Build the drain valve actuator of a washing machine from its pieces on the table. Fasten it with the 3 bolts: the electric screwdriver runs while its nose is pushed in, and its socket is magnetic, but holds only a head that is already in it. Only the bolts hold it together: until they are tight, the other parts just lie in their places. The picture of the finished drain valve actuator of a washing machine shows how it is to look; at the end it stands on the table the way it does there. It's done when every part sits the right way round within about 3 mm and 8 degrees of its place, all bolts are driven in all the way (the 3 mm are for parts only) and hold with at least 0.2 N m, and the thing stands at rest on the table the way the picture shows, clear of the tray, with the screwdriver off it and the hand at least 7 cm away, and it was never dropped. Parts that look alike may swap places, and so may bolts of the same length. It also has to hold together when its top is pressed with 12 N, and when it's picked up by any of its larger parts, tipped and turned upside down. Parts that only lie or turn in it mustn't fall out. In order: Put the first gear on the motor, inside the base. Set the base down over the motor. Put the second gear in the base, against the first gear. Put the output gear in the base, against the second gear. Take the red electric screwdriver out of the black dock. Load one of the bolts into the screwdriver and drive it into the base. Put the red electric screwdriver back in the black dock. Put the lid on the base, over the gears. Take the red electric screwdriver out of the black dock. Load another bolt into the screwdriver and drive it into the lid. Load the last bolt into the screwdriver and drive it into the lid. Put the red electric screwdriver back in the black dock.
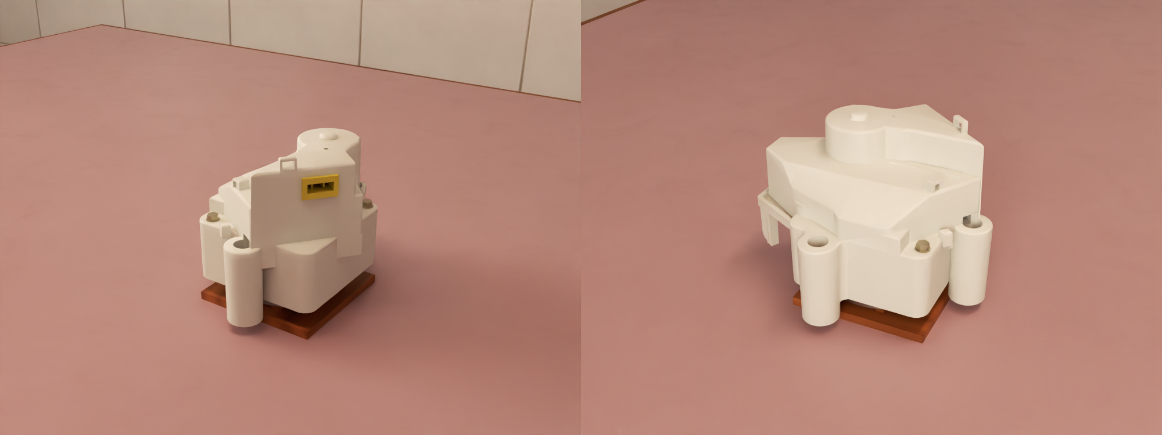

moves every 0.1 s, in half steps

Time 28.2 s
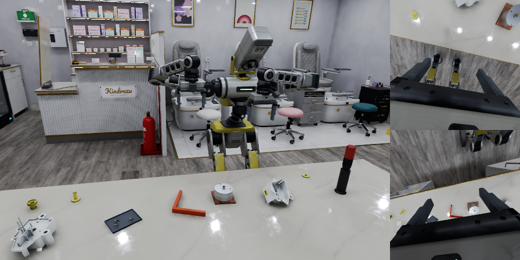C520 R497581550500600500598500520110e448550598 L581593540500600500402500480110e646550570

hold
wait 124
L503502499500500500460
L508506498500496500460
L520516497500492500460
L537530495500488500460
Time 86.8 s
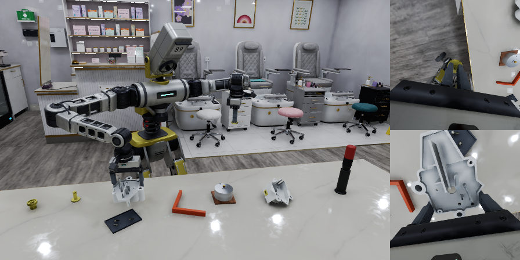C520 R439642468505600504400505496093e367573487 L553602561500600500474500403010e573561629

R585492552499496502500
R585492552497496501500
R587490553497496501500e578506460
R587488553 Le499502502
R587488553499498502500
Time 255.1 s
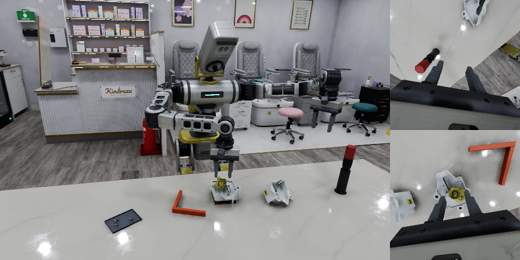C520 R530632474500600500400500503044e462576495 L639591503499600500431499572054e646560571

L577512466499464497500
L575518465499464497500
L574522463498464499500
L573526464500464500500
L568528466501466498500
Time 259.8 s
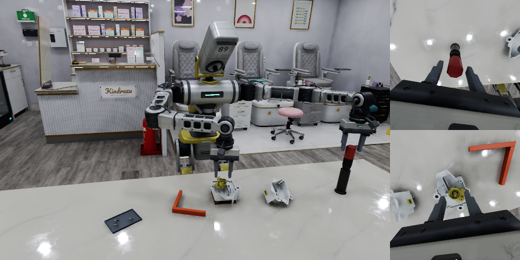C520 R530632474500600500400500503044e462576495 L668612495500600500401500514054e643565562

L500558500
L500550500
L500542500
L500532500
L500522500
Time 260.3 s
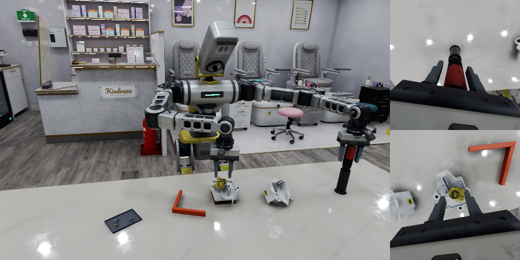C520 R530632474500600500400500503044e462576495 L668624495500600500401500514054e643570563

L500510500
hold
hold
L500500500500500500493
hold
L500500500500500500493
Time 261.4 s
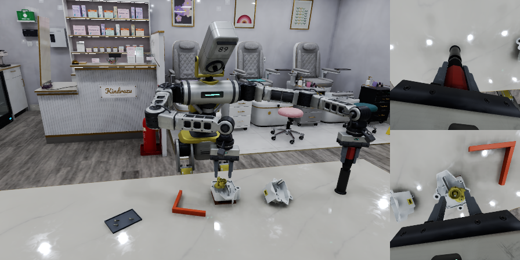C520 R530632474500600500400500503044e462576495 L668624495500600500401500514033e643570563

hold
L500500500500500500504
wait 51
R494498499500502500466
R485496494500508500500
R471492487500516500500
R452486479500526500500
R437480473500532500500
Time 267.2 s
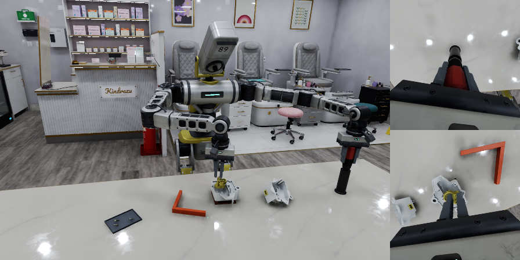C520 R524630471500600500401500515010e456575496 L668624495500600500401500514033e643570563

R430480469500536500500
R428480469500538500500
R428482469500538500500
R430486469500538500500
R430488469500538500500
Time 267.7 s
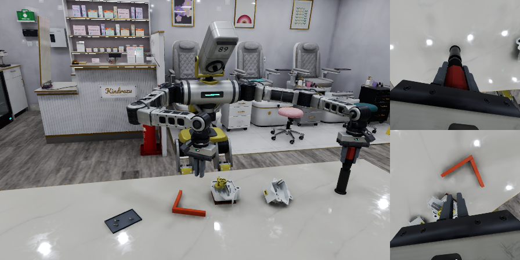C520 R504625463500600500413500549010e442573499 L668624495500600500401500514033e643570563

R428490469500538500500
R429494467500538500500
R429496467500536500500
R428500469500536500500
R428506469500538500500
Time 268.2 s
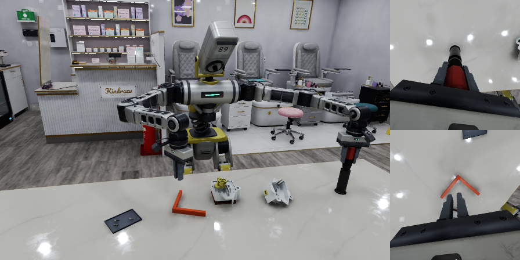C520 R485623454500600500435500576010e432572503 L668624495500600500401500514033e643570563

R428512469499538502500
R428520469499538502500
R428530469500538500500
R429542471500538500500
R429552471500536500500
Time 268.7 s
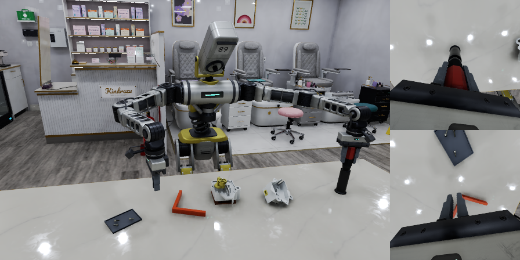C520 R465630446500600500467500594010e426575506 L668624495500600500401500514033e643570563

R430560469500536500500
R428566469500538500500
R432564470499536502500
R441558475499532502500
R456544481500524500500
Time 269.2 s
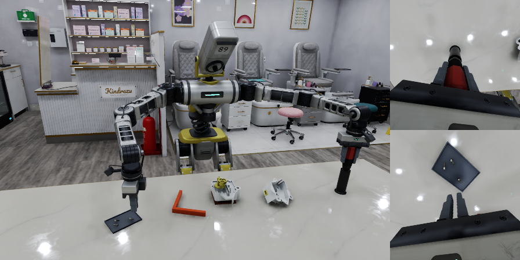C520 R447647438500600500500500600010e428581506 L668624495500600500401500514033e643570563

R471530487500516500500
R486516492497508501500
R495506497
hold
hold
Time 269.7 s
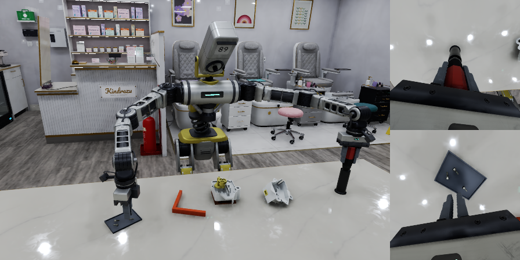C520 R443652436500600500508500600010e429583506 L668624495500600500401500514033e643570563

hold
hold
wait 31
R495502502502496501500
R488504505502488501500
R478510511500472500500
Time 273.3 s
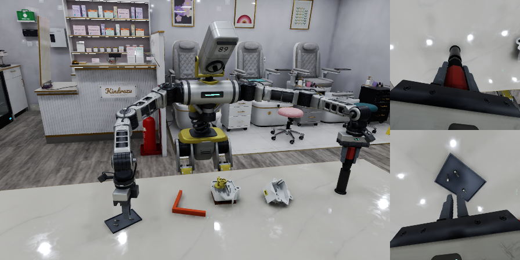C520 R441652436499600500504500600010e429583506 L668624495500600500401500514033e643570563

R466514518500458500500
R460516519500454500500
R463516519500456500500
R474520511500468500500
R488526505500484500500
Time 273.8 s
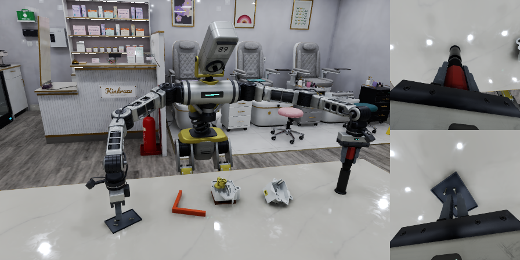C520 R432657441500600500465500594010e423584510 L668624495500600500401500514033e643570563

R496524503
R500516500
R500512500
R500512500
R500508500
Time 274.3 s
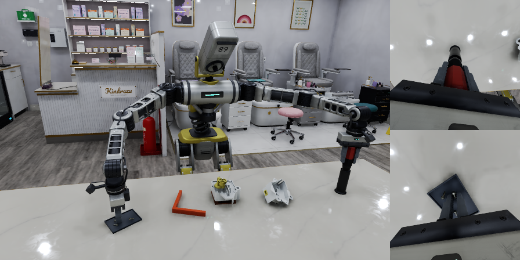C520 R432661441500600500465500594010e424586510 L668624495500600500401500514033e643570563

R502504501500500500497
hold
hold
R500504500500500500497
hold
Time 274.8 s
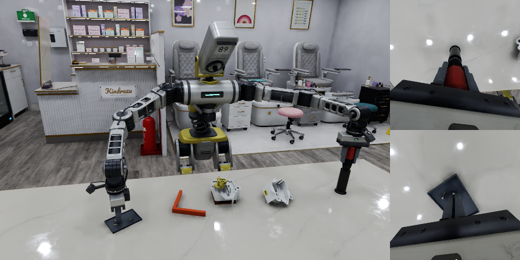C520 R432661441500600500465500594003e424586510 L668624495500600499401500514033e643570563

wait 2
R500494500
R500482500500500500504
R500474500
R500472500
R500482500
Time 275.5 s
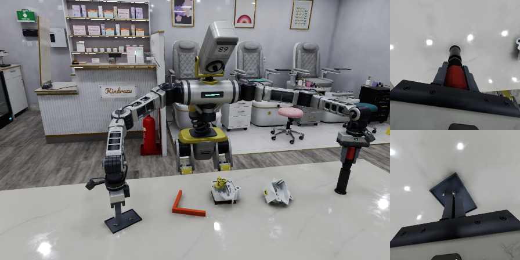C520 R432656441500600500465500594003e422584511 L668624495500600500401500514033e643570563

hold
R500500500
hold
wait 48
R500496500500500500490 L500496500500500500490
R502486501501498498500 L500486500
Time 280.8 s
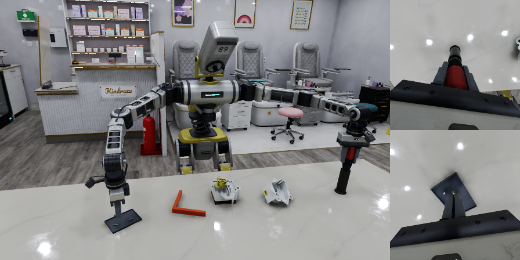C520 R432655441500600500464500593003e422584511 L668624495500600500401500514033e643570563

R509476505502488496500 L500466500
R523474512501470494500 L498438499
R535476519499454488500 L500418500
R544478524499442486500 L500404500
R549480526499436486500 L499396502
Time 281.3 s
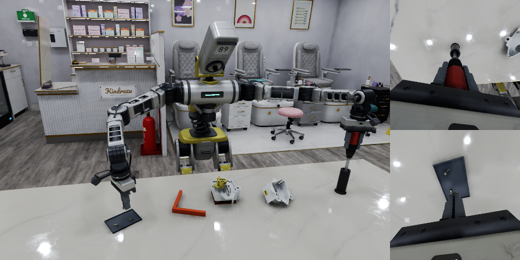C520 R441648446508600501432505573003e418581513 L668605495500600500401500514033e643564562

R551482527497434485500e485490510 L497394501
R550482529496434482500 L498398499
R551482527493434483500 L496410498
R550486529492434482500 L489428499500504500500
R550488529490436481500 L471452498500514504500
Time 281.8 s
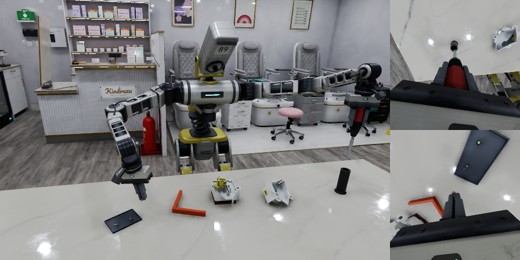C520 R455644453522597505404521518003e415580516 L666581495499600500401499517033e639554556

R551490527487436482500 L452474497498522508500e502490508
R551494527485436481500 L433490494495532509500
R551498527484438480500 L423496495494538511500e511496522
R549500526481438481500 L417498494496540512500e506490519
R549502526481438481500 L413498492493540512500
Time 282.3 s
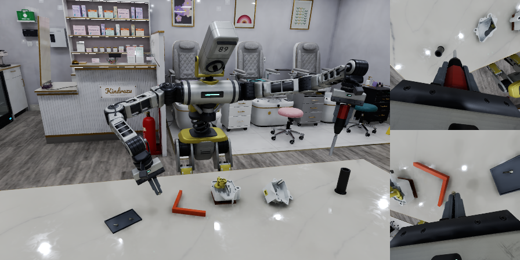C520 R469643461536593507416535458003e413582518 L647579493490599497412492548033e641552560

R551504527479438480500 L414498491493540512500
R553510528476438481500 L416500491493540512500
R551512527473440479500 L416498491492540511500
R549516526474442477500 L415498493489540512500
R549520526471442478500 L415498493487540511500
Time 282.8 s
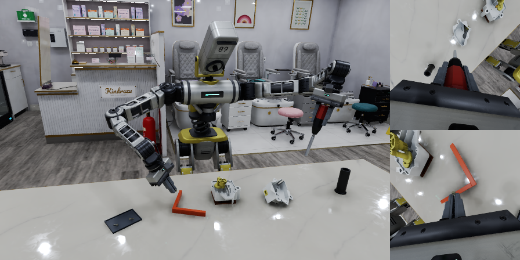C520 R483646468549587510462532413003e413586520 L624579491478597495437490577033e641554560

R551524527468444479500 L416496491487538511500
R551526527468444479500 L416496491487538511500e494500490
R549524526468446479500e509522500 L415496493487540511500
R548518525468452479500 L417496494485538510500
R545506522473462483500 L417498494484538509500
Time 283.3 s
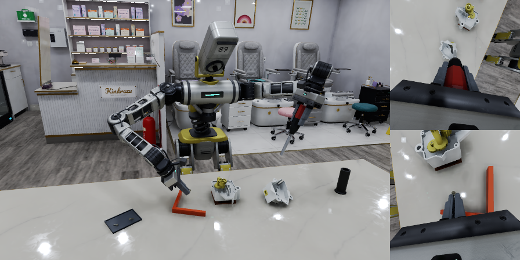C520 R496652475560579512512506401003e415592520 L600579489467594493470497595033e639555557

R542488515485476490500 L418498492484538509500
R534474509493490496500 L416496491484538509500
R524472506 L418496492482536508500
R518478505500500500500 L418496492481536510500
R514484503 L418496492479536509500
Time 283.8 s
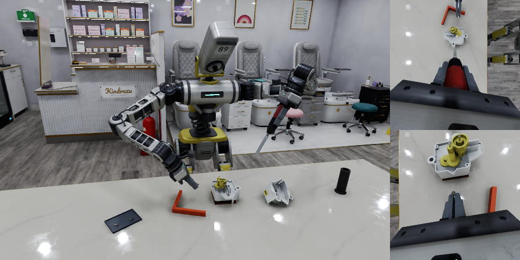C520 R504646477561578512520500402003e417592518 L578579487456589491505512599033e636557550

R511488501 L418498492479536509500
L417496494479534509500
L417496494477534508500
L418498492477534508500
L418504492477534508500
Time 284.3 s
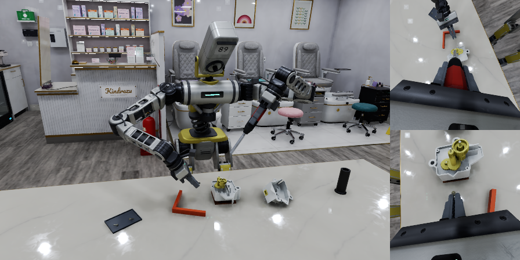C520 R505645477561578512520500402003e418592518 L555579485446584489535534587033e630559542

L419514495476532507500
L420528496476530507500
L426548494476528507500
L436568493478526507500
L453584495484518505500
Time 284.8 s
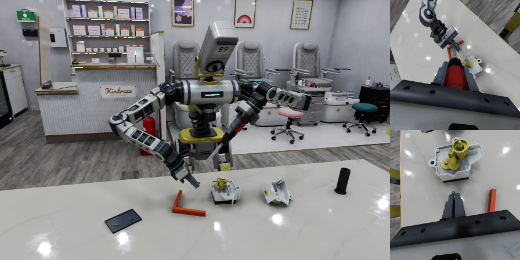C520 R505645477561578512520500402003e418592518 L535592483438577488553553566033e623568534

L471590498489510503500
L489586499
L498570499500502500500
L502546501
L502526501
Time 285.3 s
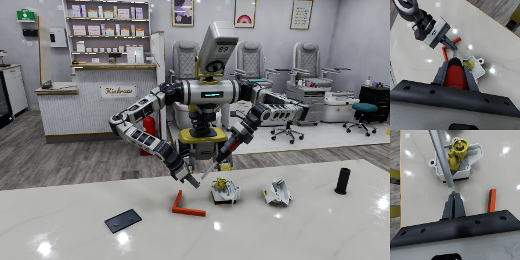C520 R505645477561578512520500402003e418592518 L532611483437577488555556562033e622578535

L502510501
hold
L502498501
hold
hold
L500498500
hold
hold
L500498500
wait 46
R502498501
R504494502
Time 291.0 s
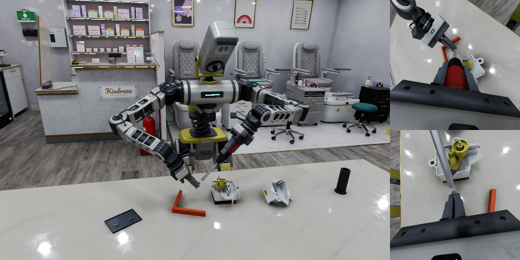C520 R505645477561578512520500402003e418592518 L532611483437577487555555562033e622579535

R508490502
R511488501499500497500
R508486502
R505490503
R504494500
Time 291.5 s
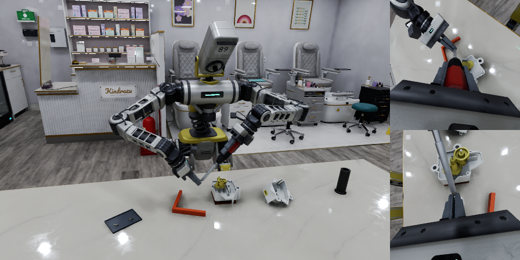C520 R507642478562578512520500402003e418592517 L532611483437577487555555562033e622579535

R506494501
hold
R505492503 L497500501499500502500
R508490502
R508490502
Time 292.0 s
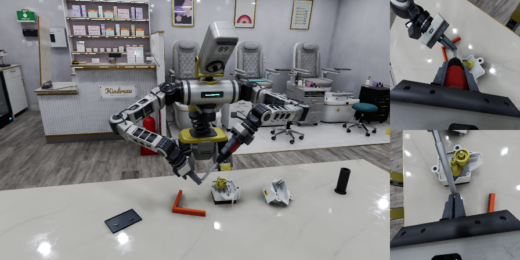C520 R508642478561578512520500402003e418591517 L532611483437576487555556562033e622579535

R510490503
R510490503
R511490501
R509488500
R508488502
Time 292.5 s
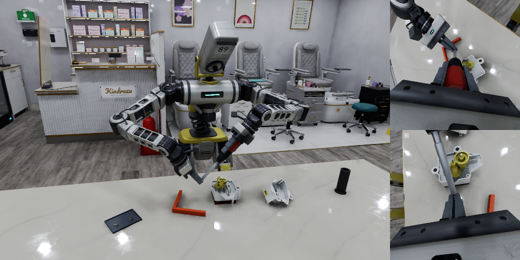C520 R508641478560579512519500402002e419591516 L532610483436576487554556562033e623579536

hold
R505492503
R502498501
R498502499
hold
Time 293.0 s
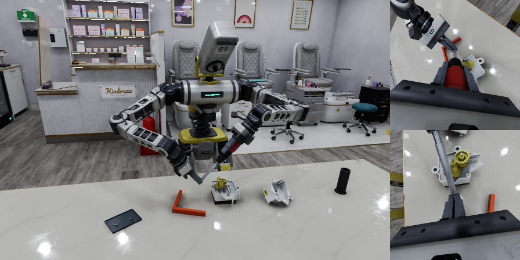C520 R508641478561578512520500402003e418591517 L532611483436576487554556562033e622579536

hold
R502496501
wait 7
R504494500
R504492500
R506490501
R508488502
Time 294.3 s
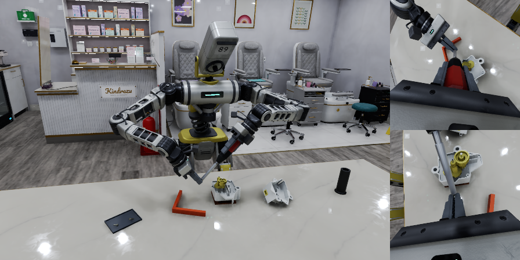C520 R508641478561578512520500402003e419591517 L532610483436576487554556562033e622579536

R510488503
R510488503
R510488503
R508488502
R506490501
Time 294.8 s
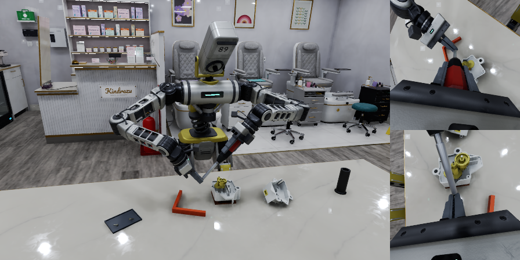C520 R509640478561578512519500402002e419591516 L533610483436576487554556562033e623579536

R503496499
R502498501
R499500502
R499500502
hold
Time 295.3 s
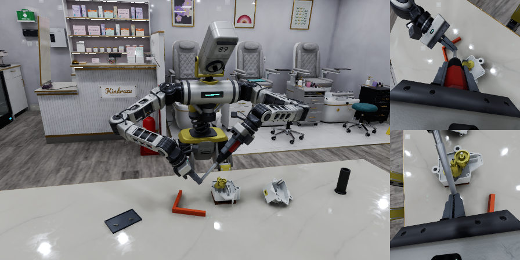C520 R508641478561578512520500402002e418591517 L532611483436576487554556562033e622579536

hold
hold
hold
hold
hold
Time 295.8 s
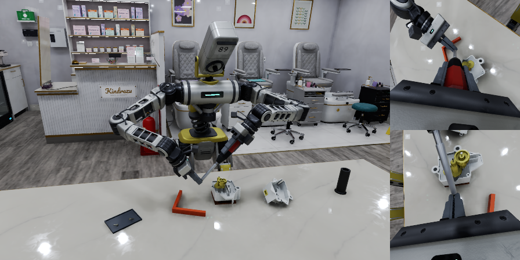C520 R508641478561578512520500402002e418592517 L532611483436576487554556562033e622579536

hold
hold
R500500500
R495506497
R488514496
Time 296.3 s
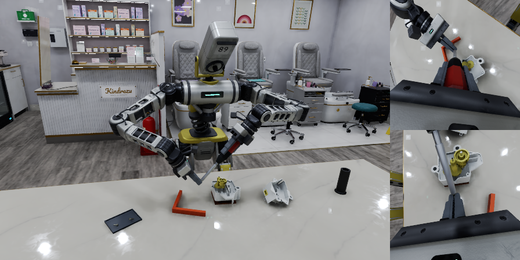C520 R507642478562577512520500402002e418592517 L532611483437576487555556562033e622579535

R483518498
R487516500
R491510500
R498504499
R504496500
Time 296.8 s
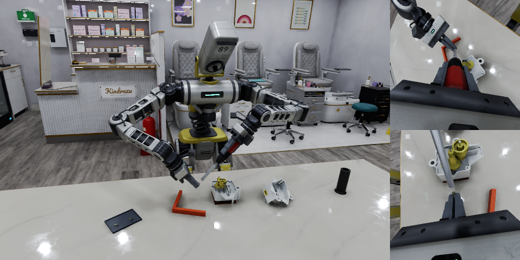C520 R505645477562577512520500402003e417593518 L532611483437576487555556562033e622579535

R506494501
hold
hold
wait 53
R504496502500500496500
R508492502501500489500
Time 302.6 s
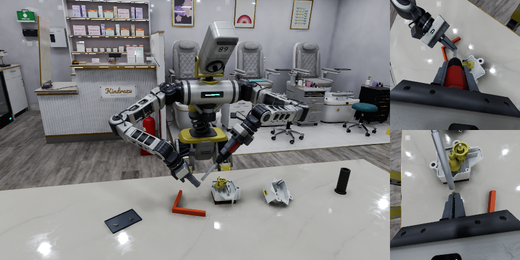C520 R506644478563577512520499402003e417593518 L532611483437576487555556562033e622579535

R508490502502500488500
R506488501503500490500
R504492500
R504494500
R504494500
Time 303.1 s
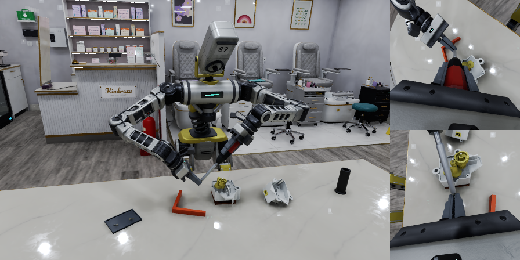C520 R508642478568572514520500402003e417593519 L532611483437576487555556562033e622579535

R504494502
R505494503499500497500
R506492501
R508490502
R508490502
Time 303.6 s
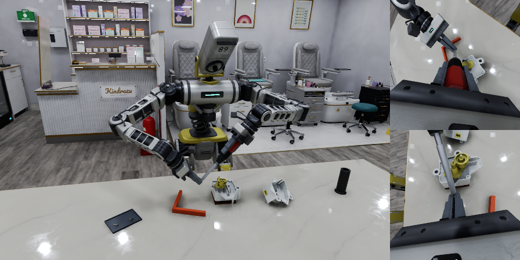C520 R508641478568572513519499402003e417593519 L532611483437576487555556562033e622579535

R510490503
R510490503
R510490503
R510490503
R506490501
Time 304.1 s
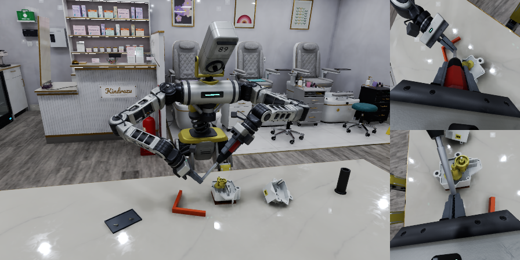C520 R509640478568572513519499402002e417593518 L532611483437576487555556563033e622579535

hold
R505494503
R504498502
R502500501
R500500500
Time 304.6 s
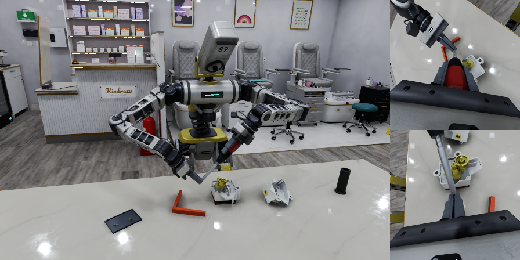C520 R508641478568572513519499402002e417593519 L532611483437577487555556562033e622579535

R500500500
hold
hold
hold
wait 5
R504500502500500500522
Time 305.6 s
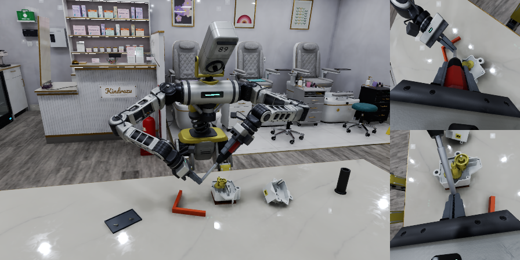C520 R508641478568572513520499402002e417593519 L532611483437576487555556562033e622579535

hold
hold
hold
R496504500
R489514499
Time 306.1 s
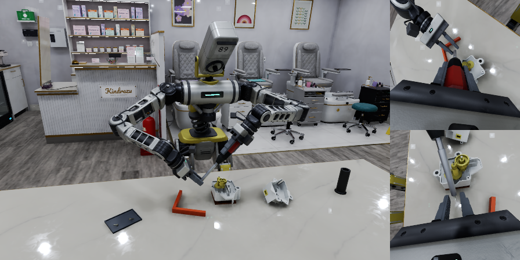C520 R508641478568572513520499402024e417593519 L532611483437576487555556562033e622579535

R484520496
R482520495
R486516497
R493508501
R497502501
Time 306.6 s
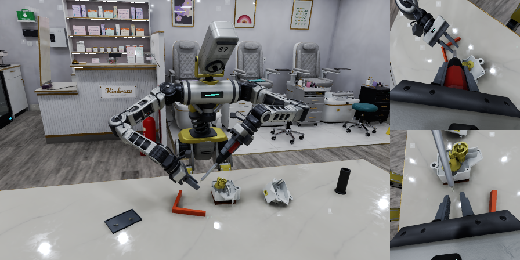C520 R505646478568572513520499402024e416594520 L532611483437576487555556562033e622579535

hold
hold
hold
hold
hold
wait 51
